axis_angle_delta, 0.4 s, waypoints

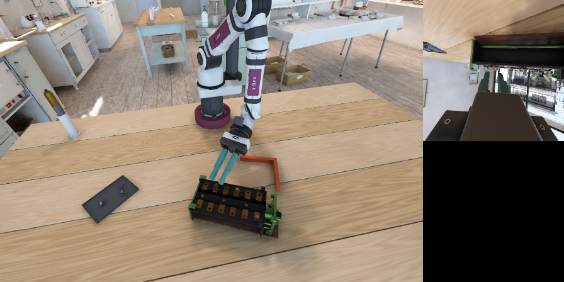R 431 -61 99, 70 -61 -39, 65 76 0, 18. Camera 762 -117 539, -74 10 -66, 17 98 -4

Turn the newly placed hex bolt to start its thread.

position: -0.1 -0.2 0.6; rotation: 0.64 0.77 0.00 28.7
